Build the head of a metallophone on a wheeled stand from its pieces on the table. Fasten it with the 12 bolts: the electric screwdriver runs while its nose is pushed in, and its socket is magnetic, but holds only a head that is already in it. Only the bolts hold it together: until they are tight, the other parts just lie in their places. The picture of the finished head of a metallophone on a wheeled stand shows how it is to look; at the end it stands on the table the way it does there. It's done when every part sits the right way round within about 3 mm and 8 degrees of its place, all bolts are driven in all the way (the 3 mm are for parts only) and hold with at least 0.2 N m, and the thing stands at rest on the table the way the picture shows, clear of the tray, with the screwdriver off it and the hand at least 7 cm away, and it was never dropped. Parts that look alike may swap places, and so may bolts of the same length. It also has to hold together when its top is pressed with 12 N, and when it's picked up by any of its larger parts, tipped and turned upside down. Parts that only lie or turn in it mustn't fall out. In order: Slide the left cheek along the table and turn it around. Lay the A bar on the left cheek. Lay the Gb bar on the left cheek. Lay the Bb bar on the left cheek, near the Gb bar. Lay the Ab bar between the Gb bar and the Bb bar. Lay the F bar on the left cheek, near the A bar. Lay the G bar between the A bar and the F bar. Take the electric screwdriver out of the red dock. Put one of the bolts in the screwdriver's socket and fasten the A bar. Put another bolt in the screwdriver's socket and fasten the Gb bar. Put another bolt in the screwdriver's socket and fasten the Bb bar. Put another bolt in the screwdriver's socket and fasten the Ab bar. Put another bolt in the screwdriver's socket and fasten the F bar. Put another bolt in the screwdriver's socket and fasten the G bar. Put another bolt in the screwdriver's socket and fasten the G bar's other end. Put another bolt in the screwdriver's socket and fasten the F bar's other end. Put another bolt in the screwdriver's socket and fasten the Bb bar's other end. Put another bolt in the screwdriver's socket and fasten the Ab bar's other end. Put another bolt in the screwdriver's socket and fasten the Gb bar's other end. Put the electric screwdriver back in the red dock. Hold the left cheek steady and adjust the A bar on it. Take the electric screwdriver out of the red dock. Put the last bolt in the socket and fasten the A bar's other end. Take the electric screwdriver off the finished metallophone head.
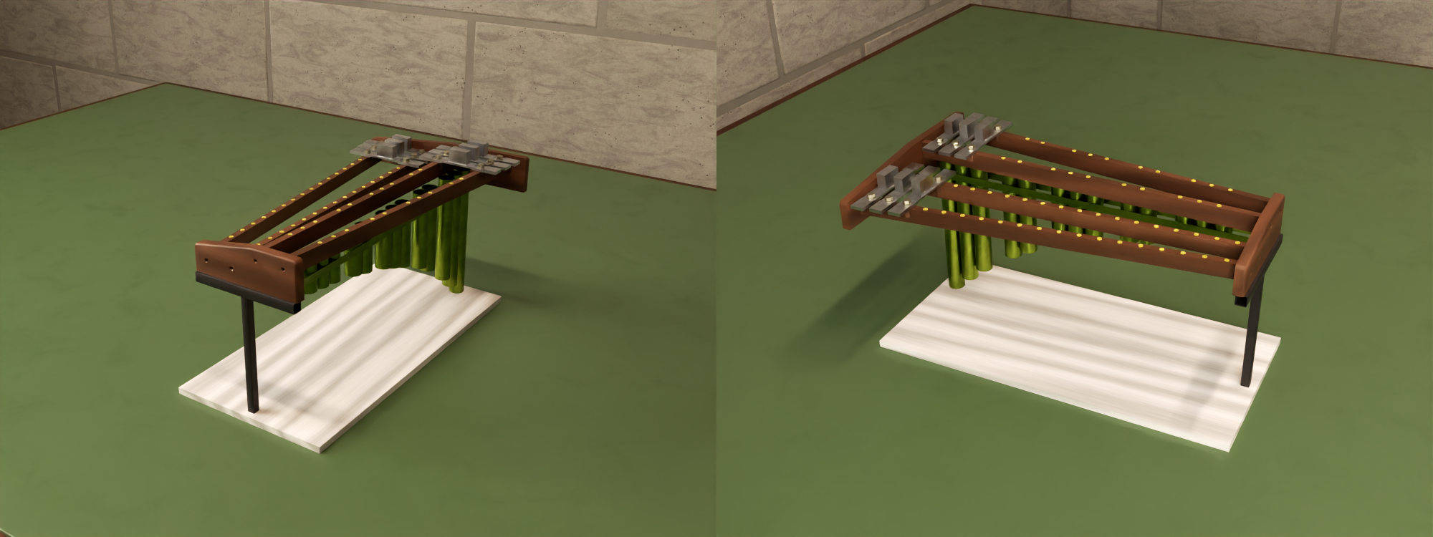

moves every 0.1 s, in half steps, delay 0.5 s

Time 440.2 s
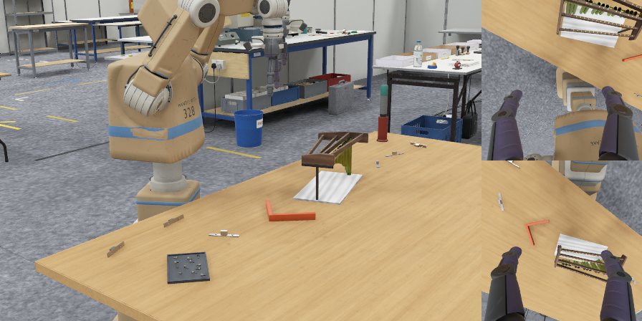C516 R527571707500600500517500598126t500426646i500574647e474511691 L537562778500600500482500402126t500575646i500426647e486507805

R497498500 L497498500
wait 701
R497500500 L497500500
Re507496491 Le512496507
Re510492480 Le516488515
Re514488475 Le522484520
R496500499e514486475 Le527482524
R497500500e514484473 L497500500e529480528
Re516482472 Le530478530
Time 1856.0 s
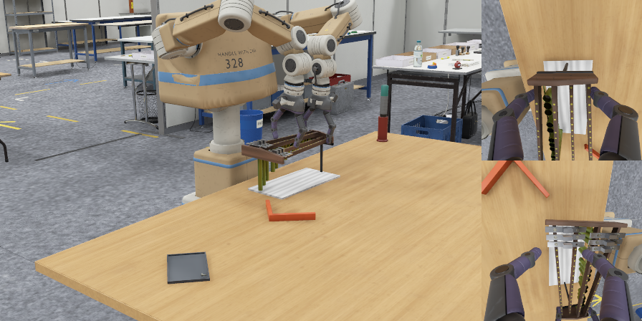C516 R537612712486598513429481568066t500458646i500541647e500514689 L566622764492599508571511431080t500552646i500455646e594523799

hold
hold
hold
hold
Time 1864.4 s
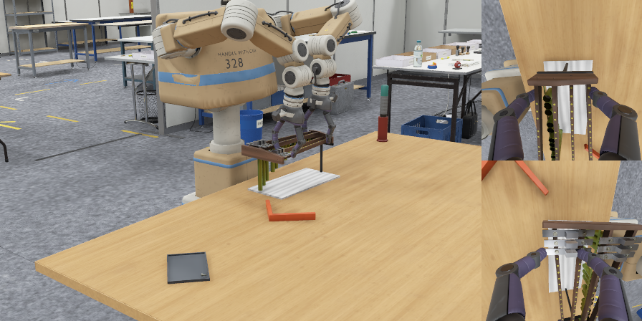C516 R536621713486598513429481568047t500469646i500532647e502520689 L566622764493599508571511431077t500550646i500457646e594523799

R497498500498490499500
R497498500498490499500 Li500538491
hold
hold
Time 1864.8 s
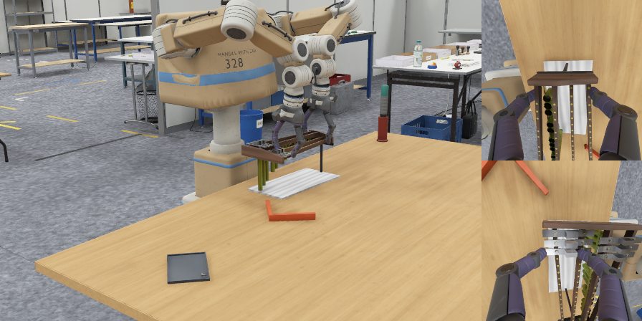C516 R536621713486598513428481567047t500469646i500532647e502520689 L566622764493599508571511431077t500550646i500457646e594523799

hold
hold
hold
hold
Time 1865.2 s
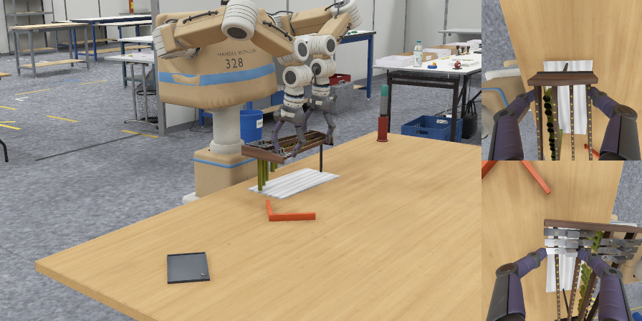C516 R536621713486598512426481564047t500469646i500532647e503520689 L566622764492599508571511431077t500550646i500457646e594523799

hold
hold
hold
hold
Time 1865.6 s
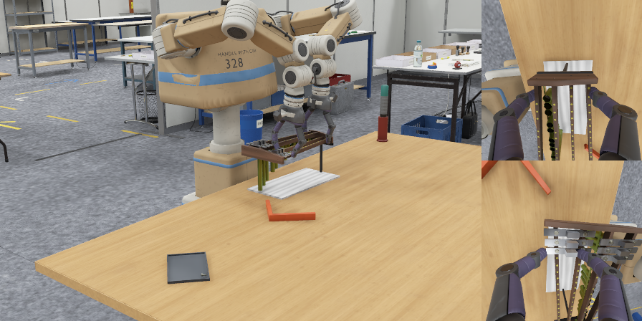C516 R536621713486598512426481564047t500469646i500532647e503520689 L566622764492599508571511431077t500550646i500457646e594523799

Li500539490
hold
hold
Li500538491
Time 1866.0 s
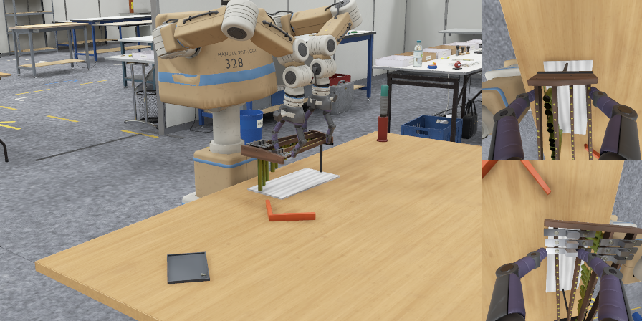C516 R536621713486598512425481564047t500469646i500532647e503520689 L566622764492599508571511431077t500550646i500457646e594523799

hold
hold
Li500539490
hold
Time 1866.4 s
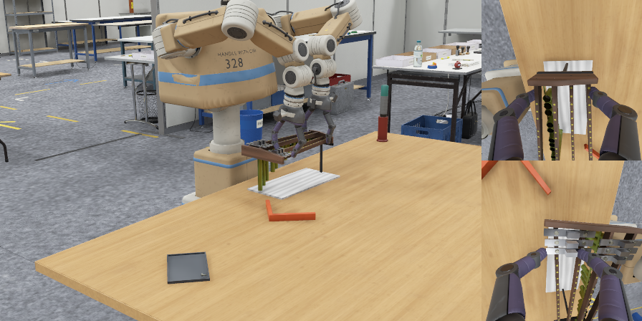C516 R536621713486598512425481564047t500469645i500532647e503520689 L566622764492599508571511431076t500550646i500457646e594523799

hold
hold
hold
hold
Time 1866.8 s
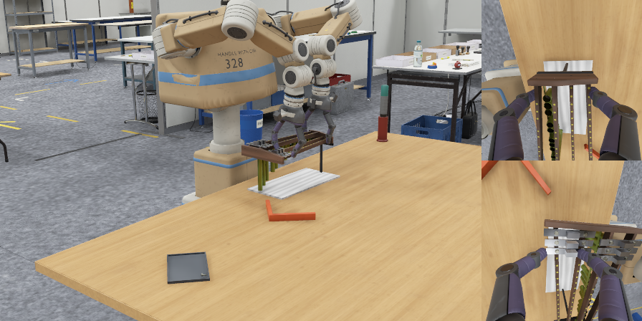C516 R536621713486598512425481564047t500469645i500532647e503520689 L566622764492599508571511431076t500550646i500457646e594523799

hold
hold
R497500500500500500500
R497498500500502500500
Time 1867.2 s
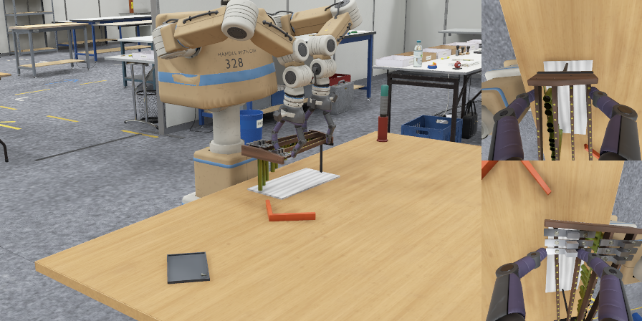C516 R536621713486598512425481564047t500469645i500532647e503520689 L566622764493599508571511431076t500550646i500457646e594523799

Rt500521494i500467488
R497498500498502499500t500511497i500480494
Rt500497500i500499499
Rt500490501i500508500
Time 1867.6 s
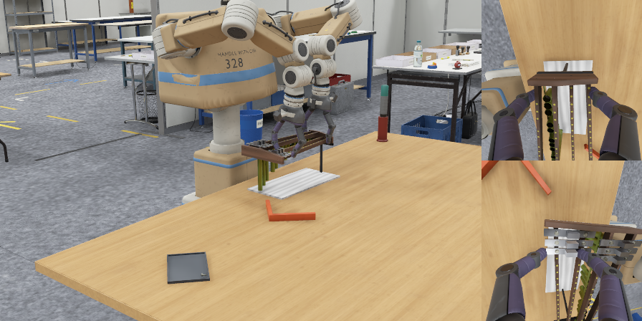C516 R536621713486598513426481564047t500469645i500532647e503520689 L566622764493599508571511431076t500550646i500457646e594523799

Rt500489500i500510499
Rt500491500i500511499
Rt500497500i500505500
Ri500501500
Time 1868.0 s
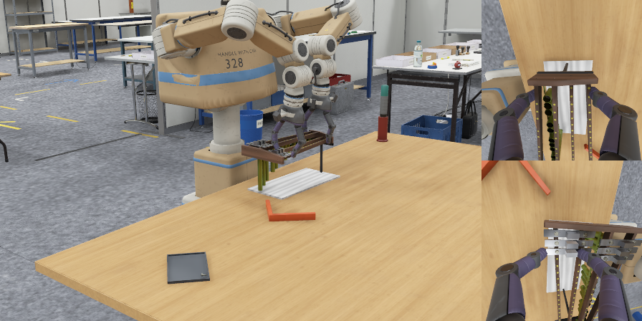C516 R536621713486598512426481565048t500468645i500532647e502520689 L566622764493599508571511431076t500550646i500457646e594523799

hold
R498498503t500501500
R498490503i500499500
R498472503500502500500
